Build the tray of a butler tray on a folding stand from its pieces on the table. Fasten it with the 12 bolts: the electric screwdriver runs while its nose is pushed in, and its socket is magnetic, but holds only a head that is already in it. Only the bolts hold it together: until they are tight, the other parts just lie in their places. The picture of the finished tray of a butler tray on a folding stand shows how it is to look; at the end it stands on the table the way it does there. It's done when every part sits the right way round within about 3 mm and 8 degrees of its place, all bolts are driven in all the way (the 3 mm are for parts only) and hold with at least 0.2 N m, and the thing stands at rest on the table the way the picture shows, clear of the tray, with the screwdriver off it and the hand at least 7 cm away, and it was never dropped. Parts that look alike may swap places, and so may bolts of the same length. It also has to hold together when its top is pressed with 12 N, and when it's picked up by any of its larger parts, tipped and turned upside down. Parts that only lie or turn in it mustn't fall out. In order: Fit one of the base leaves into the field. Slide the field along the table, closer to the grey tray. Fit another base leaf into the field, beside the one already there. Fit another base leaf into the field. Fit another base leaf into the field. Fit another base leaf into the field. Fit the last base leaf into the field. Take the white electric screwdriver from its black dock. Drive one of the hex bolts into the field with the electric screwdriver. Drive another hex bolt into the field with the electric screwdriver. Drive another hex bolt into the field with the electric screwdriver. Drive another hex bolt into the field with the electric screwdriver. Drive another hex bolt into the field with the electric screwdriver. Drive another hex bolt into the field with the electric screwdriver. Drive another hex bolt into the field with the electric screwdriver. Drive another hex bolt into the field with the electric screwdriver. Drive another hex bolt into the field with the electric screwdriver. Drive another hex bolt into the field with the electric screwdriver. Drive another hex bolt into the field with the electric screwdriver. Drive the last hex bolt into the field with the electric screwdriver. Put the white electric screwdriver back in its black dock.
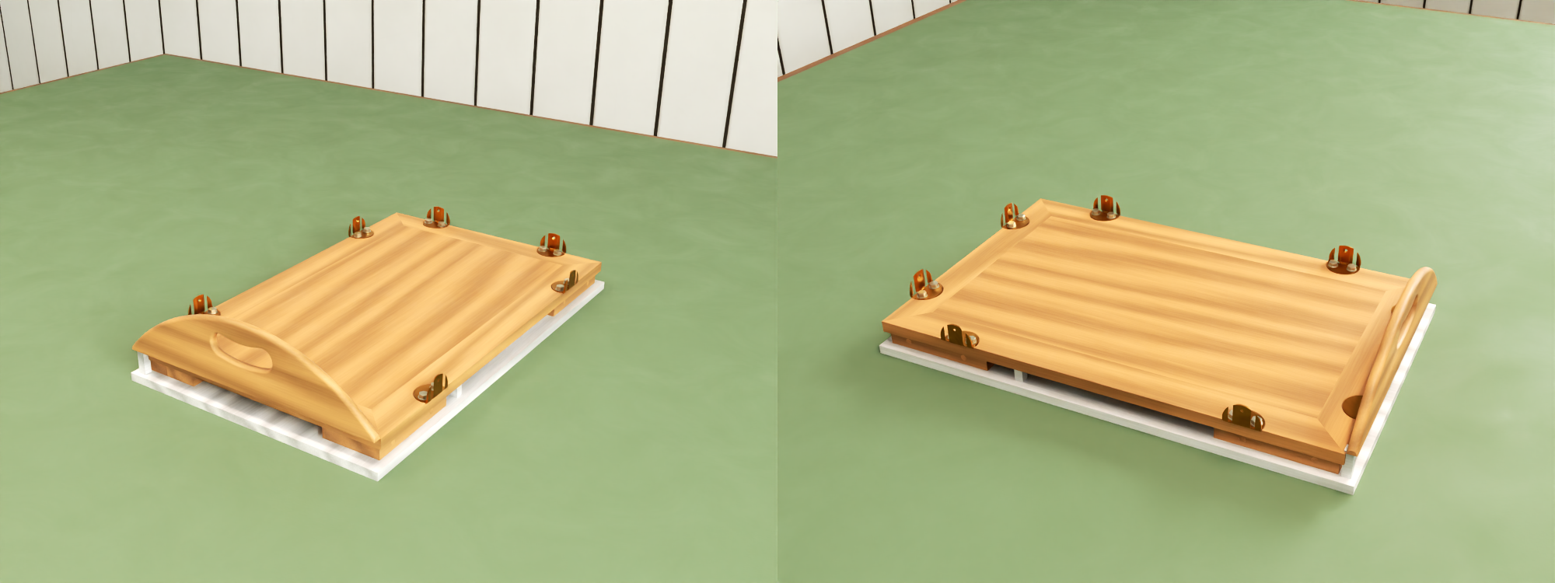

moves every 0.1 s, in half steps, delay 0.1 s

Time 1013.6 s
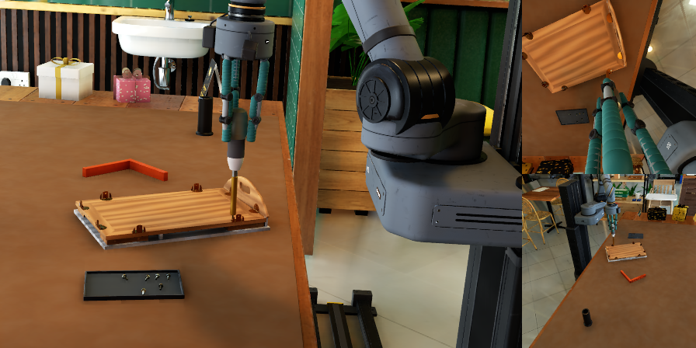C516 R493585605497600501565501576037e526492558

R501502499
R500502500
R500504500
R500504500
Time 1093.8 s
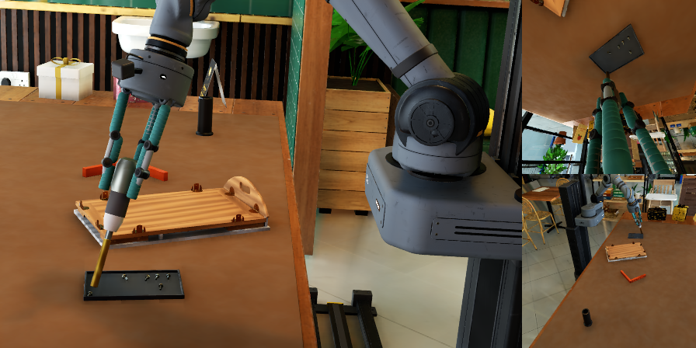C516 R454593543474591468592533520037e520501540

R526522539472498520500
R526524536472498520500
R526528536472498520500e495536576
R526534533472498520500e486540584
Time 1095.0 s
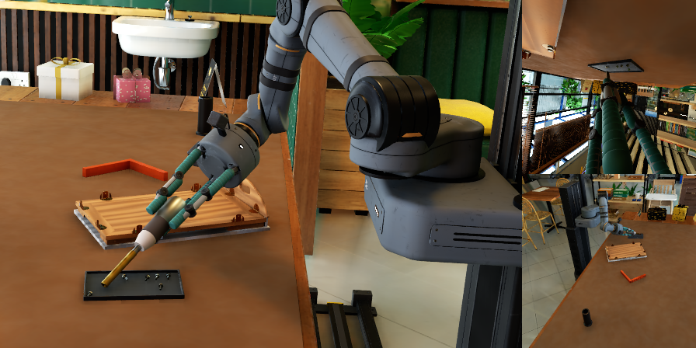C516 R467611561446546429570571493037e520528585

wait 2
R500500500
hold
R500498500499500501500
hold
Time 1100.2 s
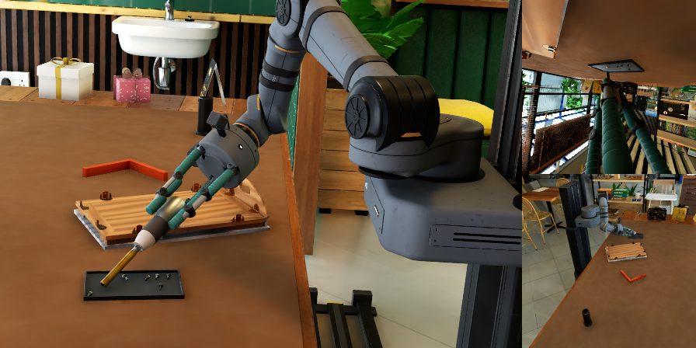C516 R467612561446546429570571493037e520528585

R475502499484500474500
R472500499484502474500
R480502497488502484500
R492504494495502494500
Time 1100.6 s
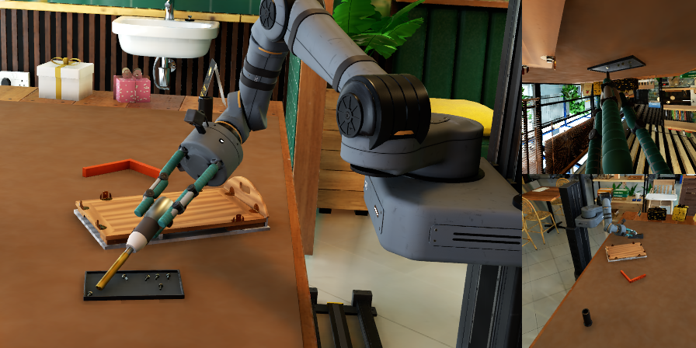C516 R462612561454547424581557486037e513530586

R497504494
R501500499500500500500
hold
hold
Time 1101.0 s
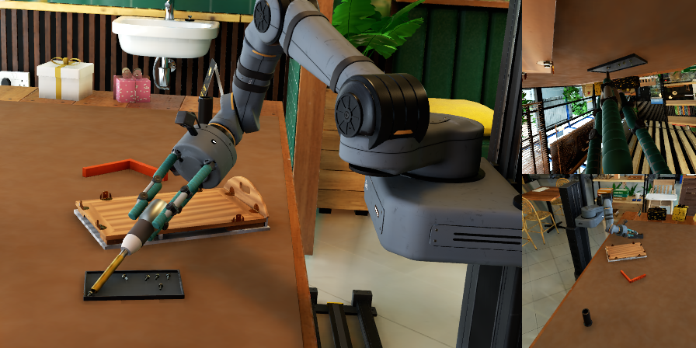C516 R461613560455547424583554484037e511531586

hold
hold
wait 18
R497500497
R495500494
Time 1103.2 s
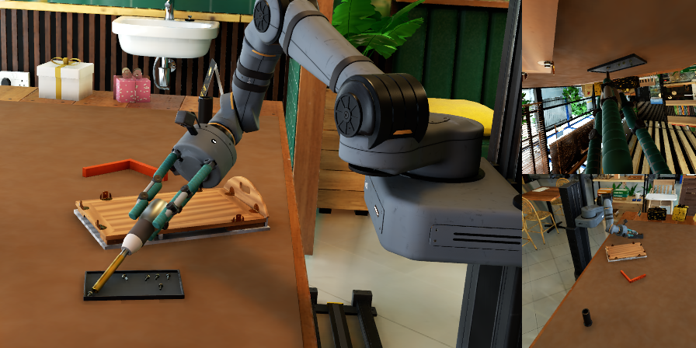C516 R461613561455547424583554485037e511531586

R495500491
R497498494
R499498496
R497500494
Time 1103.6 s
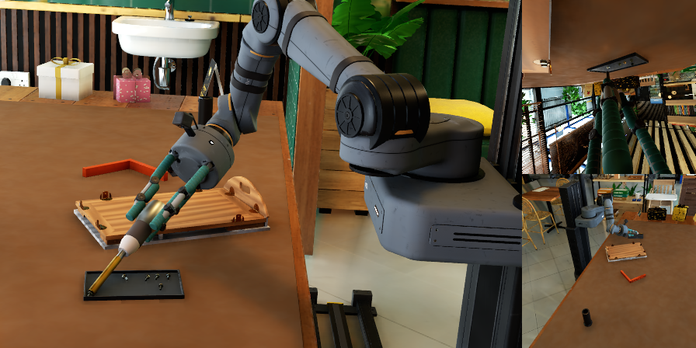C516 R460613559455546423583554484037e510531585

R497500494496502496500
R499500499493506487500
R500500503492510483500
R501500501492510483500
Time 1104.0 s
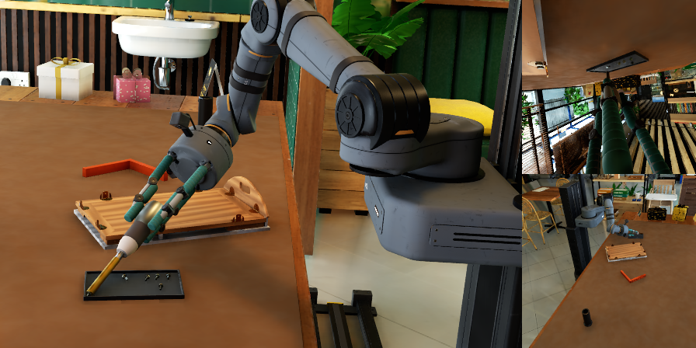C516 R460613558456546423585550481037e510531585

hold
R500500500504498504500
R500500500509490516500
R500500500511488520500
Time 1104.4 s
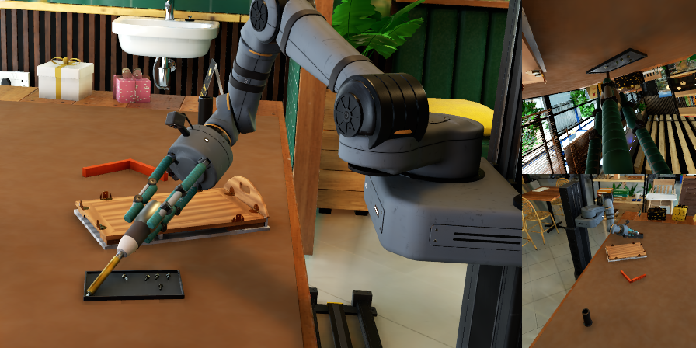C516 R460613558456547423587544477037e510531585

R500500500512488522500
R500498500514488520500
R500498500508492512500
R500500500499502496500
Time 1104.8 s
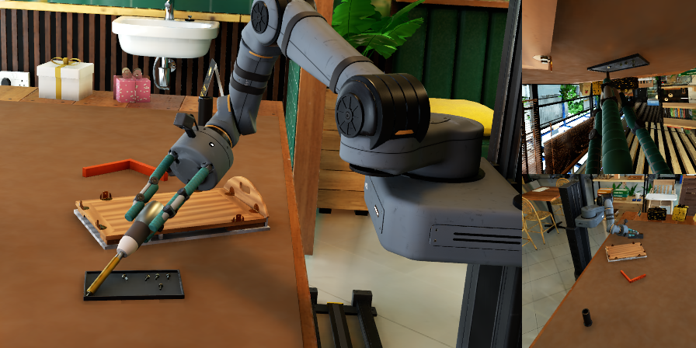C516 R460613558455546423580559489037e510531585

R501498501495506489500
R504494504
R505492509
R505490514
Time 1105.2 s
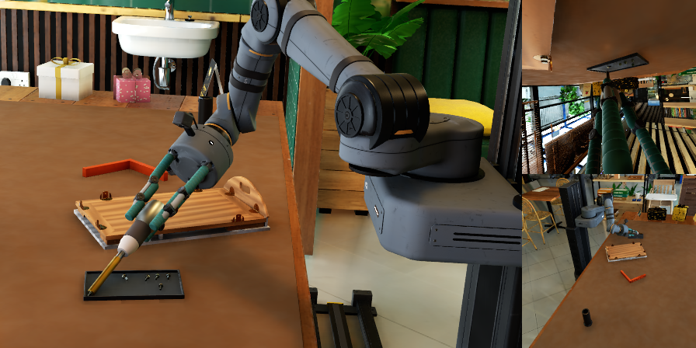C516 R460613559456547423582556487037e510531585

R508492520
R513498526499500501500
R512500522
R507500510
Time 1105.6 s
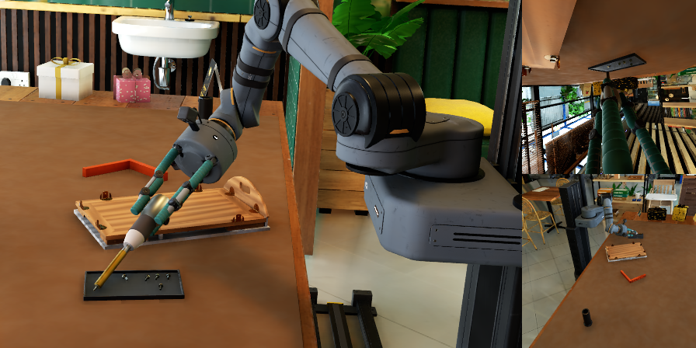C516 R462612563456547424582556487037e511530588

hold
hold
hold
hold
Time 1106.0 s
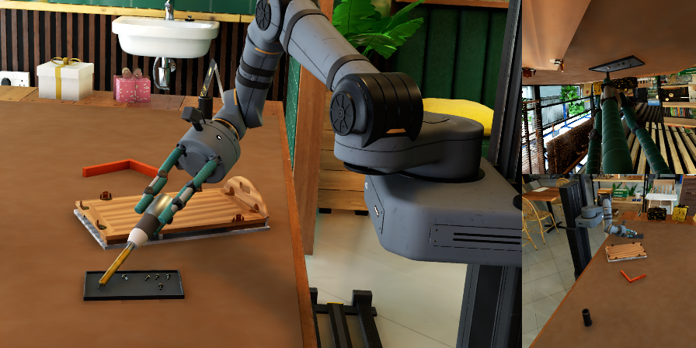C516 R463612564456547423582556487037e512531589

R500498500
hold
hold
hold
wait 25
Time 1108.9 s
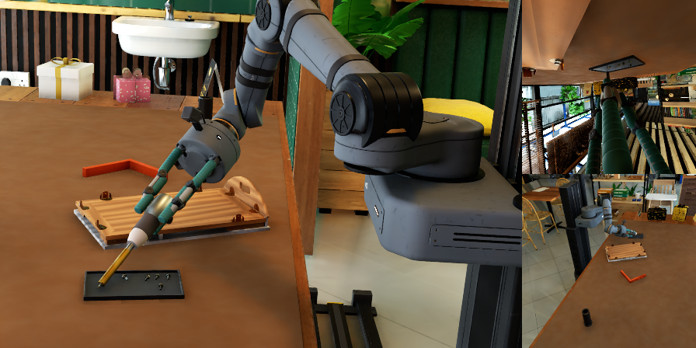C516 R463612564456547423582556487037e512531589

hold
hold
hold
hold
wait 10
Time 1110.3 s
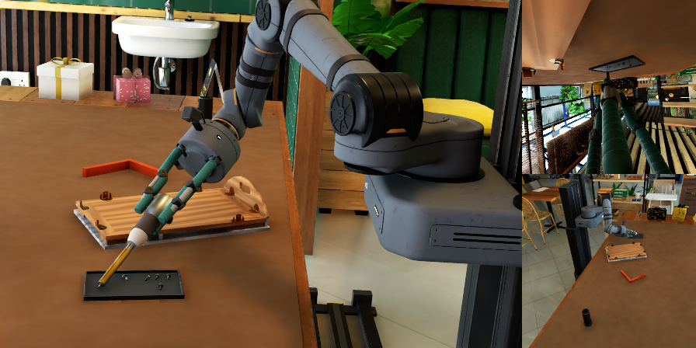C516 R463612564456547423582556487037e512531589

hold
hold
hold
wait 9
R497490506501500499500
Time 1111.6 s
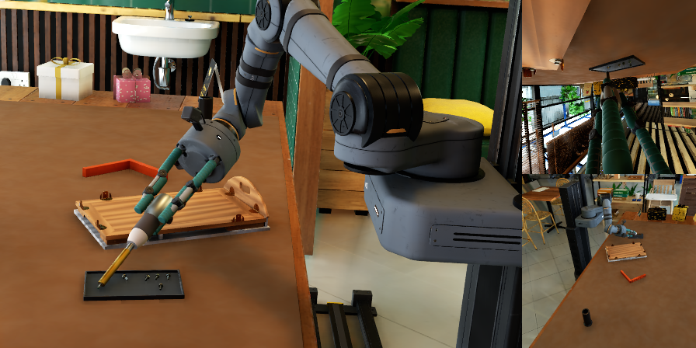C516 R463612564456547423582556487037e512531589

R495480513503500497500e505486487
R491462520509500495500
R486444526514500492500
R476434533520500489500
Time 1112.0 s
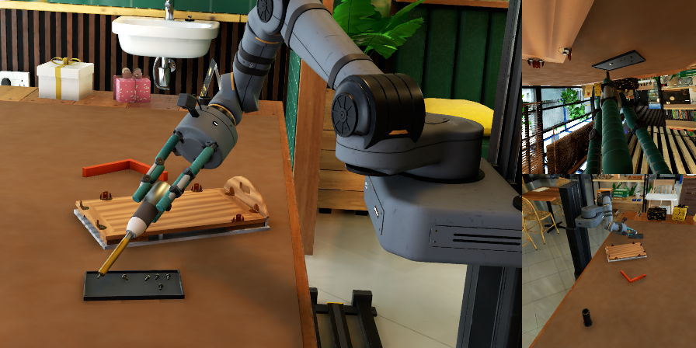C516 R461606567457552426584554490037e512527586

R472434537524500488500
R468438541526500487500
R465446541526500487500
R463452540527500488500
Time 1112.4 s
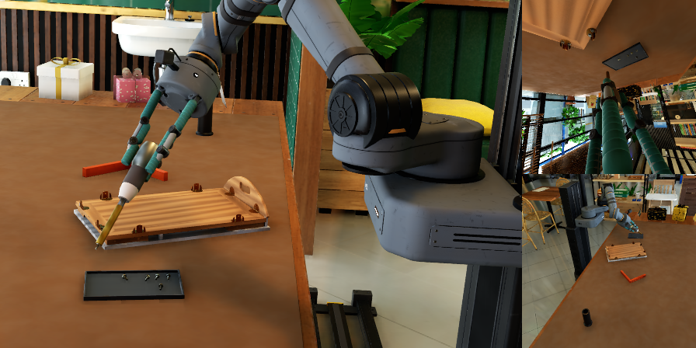C516 R455592576464570438589545500037e510514579

R463456537529502487500
R463462537529502487500
R464470534529500487500
R464476534529500487500
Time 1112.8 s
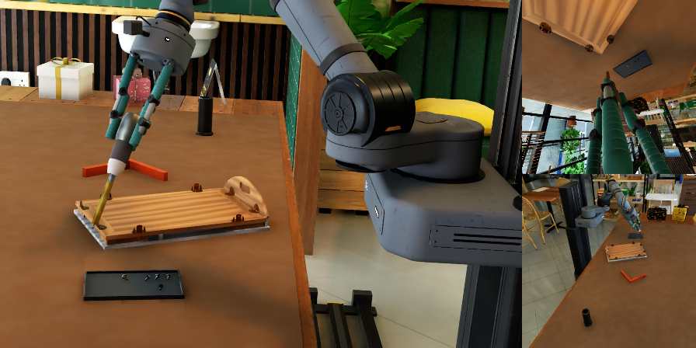C516 R447584584473585455594534509037e505509574

R464478534529500487500
R464484534529500487500
R462490533530500485500
R461494531529500487500
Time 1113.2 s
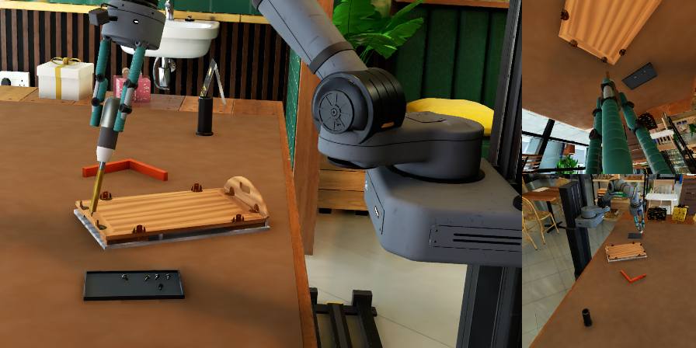C516 R439580592485596476597519515037e497509571

R461494531529500487500
R462496538524500488500
R462498544522500491500
R467500553514500495500
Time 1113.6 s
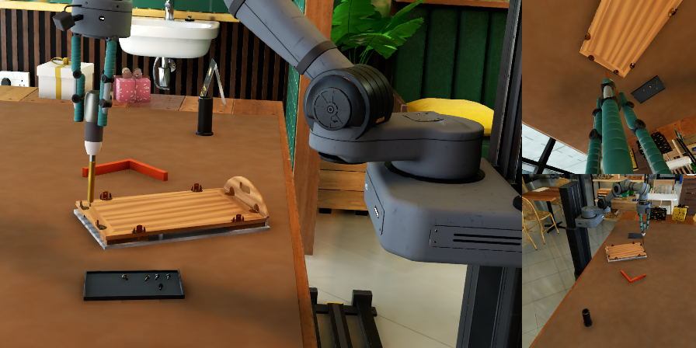C516 R431579599496600496598505518037e486512572

R473502553509500497500
R483502546504500499500
R492500532
R498496516
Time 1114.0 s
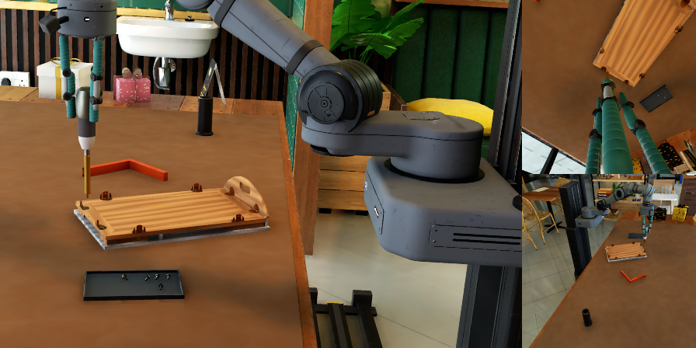C516 R426580610499600502598500518037e478518580

hold
hold
hold
hold
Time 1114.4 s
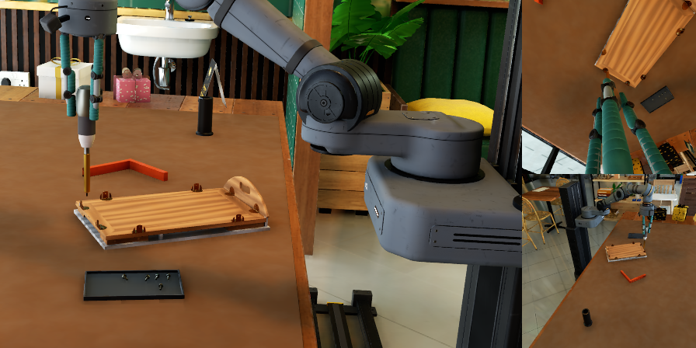C516 R426579611498600502598501518037e478519582

hold
R500498500
hold
hold
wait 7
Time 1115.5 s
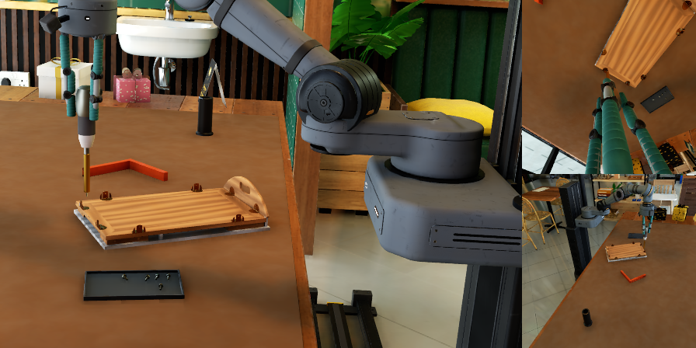C516 R425580611498600502598501518037e478519582

hold
hold
hold
hold
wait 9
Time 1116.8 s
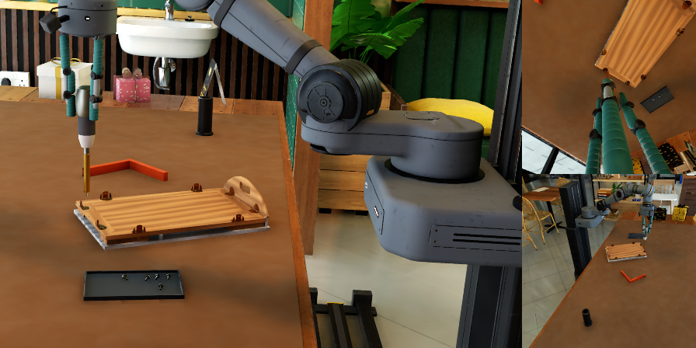C516 R425580611498600502598501518037e478519582

hold
hold
hold
hold
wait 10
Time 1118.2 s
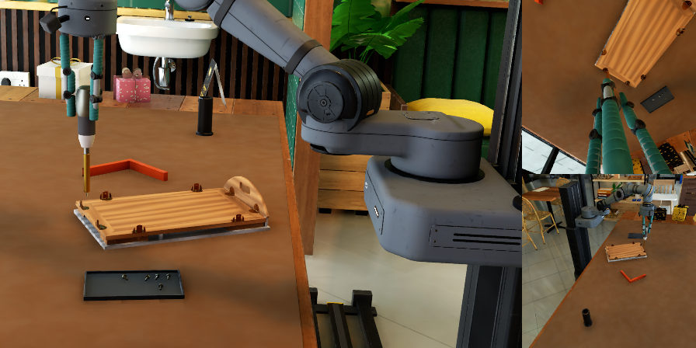C516 R425580611498600502598501518037e478519582

hold
hold
hold
hold
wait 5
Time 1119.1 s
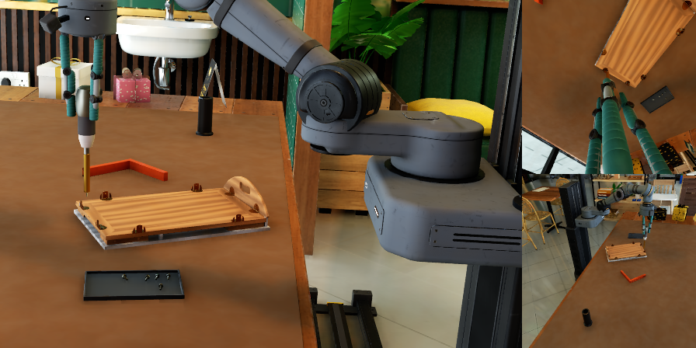C516 R425580611498600502598501518037e478519582

hold
hold
hold
hold
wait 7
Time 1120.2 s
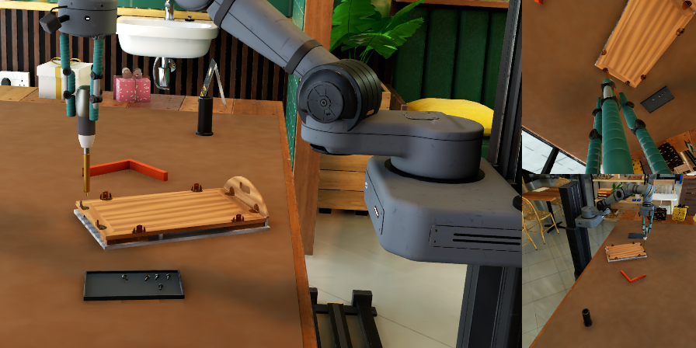C516 R425580611498600502598501518037e478519582

hold
hold
hold
hold
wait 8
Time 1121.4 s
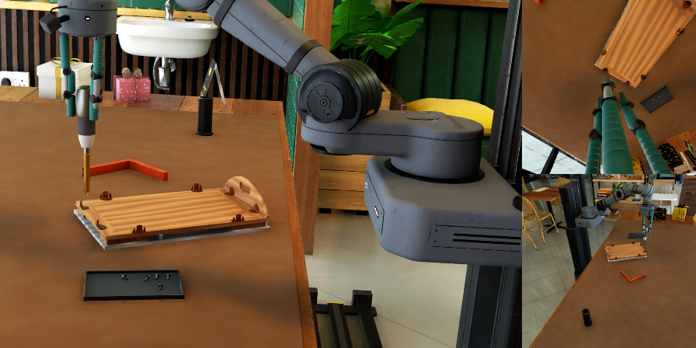C516 R425580611498600502598501518037e478519582

hold
hold
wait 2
R501502499
R500506497
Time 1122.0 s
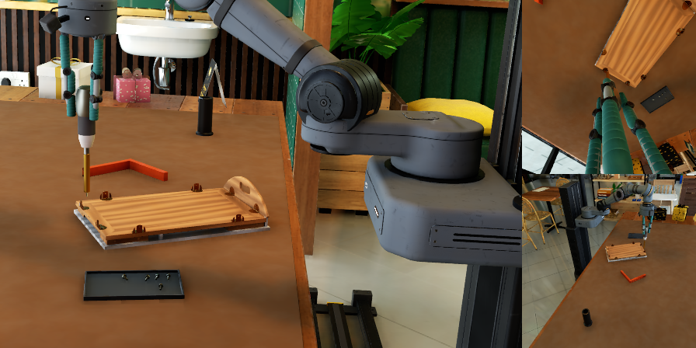C516 R425580611498600502598501518037e478519582

R500508497
R499508499
R500508500
R500510500
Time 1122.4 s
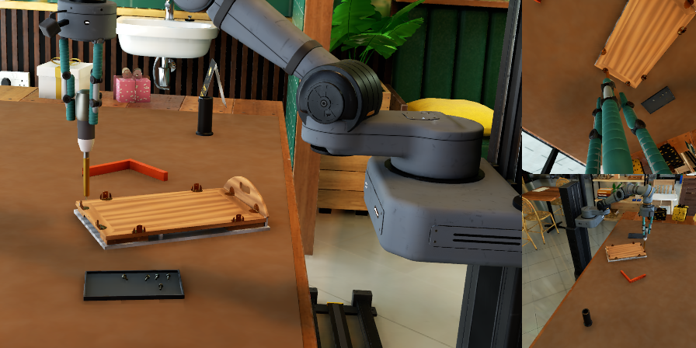C516 R425582610499600502598501518037e477519581

R500510500
R500508500
R500506497
R500504497
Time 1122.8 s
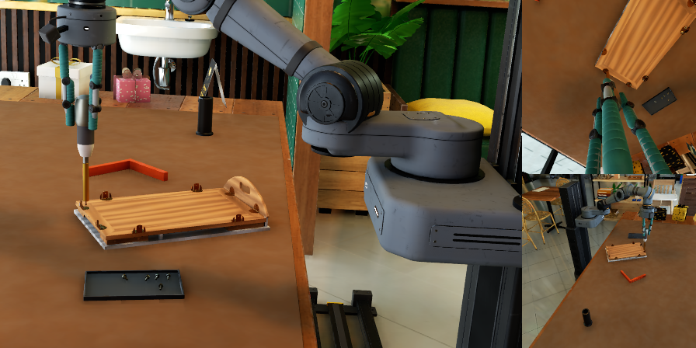C516 R425584610498600502598501518037e477520581

R499502499
R500504500
R500506500
R500506500
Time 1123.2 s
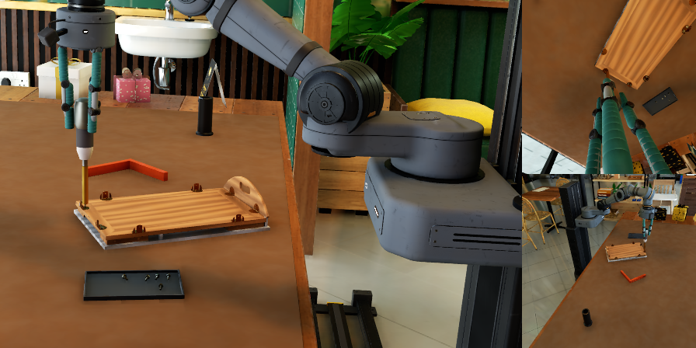C516 R425585610498600502598501518037e477521580

R500504500
R501504501
R501502499
R501504499
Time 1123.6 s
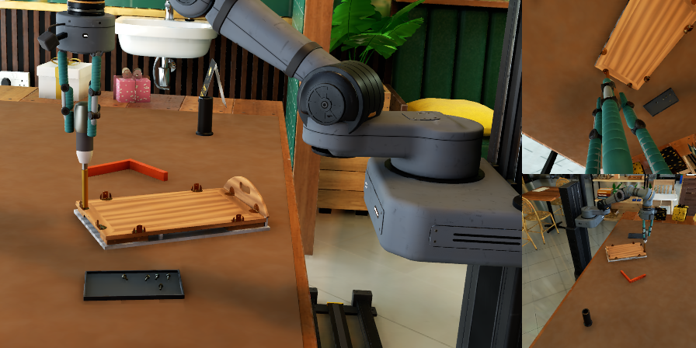C516 R425587610498600502598501518037e477521580

hold
hold
hold
hold
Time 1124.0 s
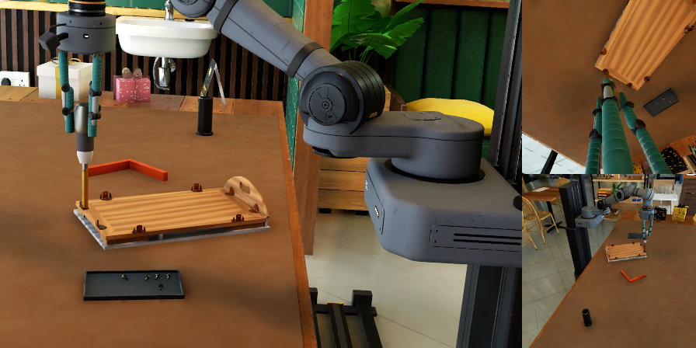C516 R425587610498600502598501518037e477521580

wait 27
R500506500
R500508500
R499508499
R499508499
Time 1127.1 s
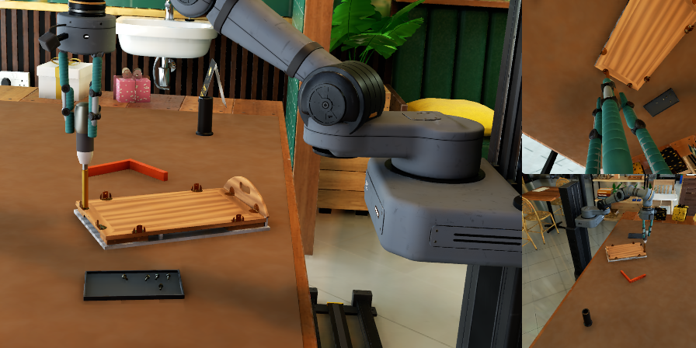C516 R425587610498600502598502518037e477521580

R499510499
R500510500
R500510500
R500510500
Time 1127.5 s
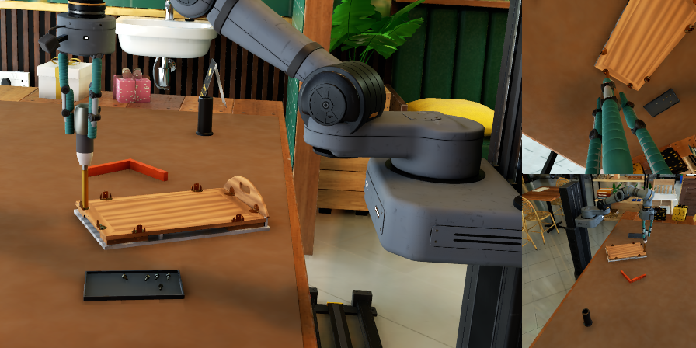C516 R425588610498600503598501518037e477521580

hold
R499510499
hold
R499510499
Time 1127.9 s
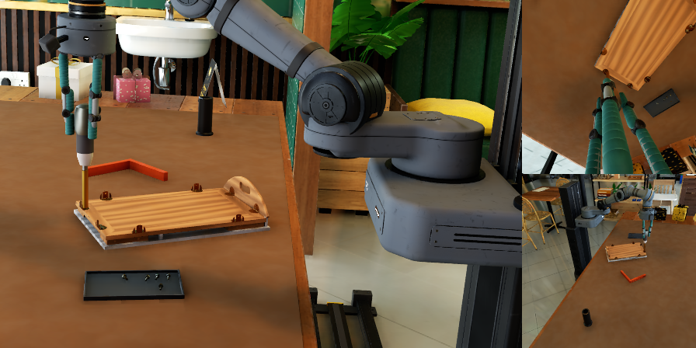C516 R425588610498600502598502518037e477522579

R500512500
hold
hold
hold
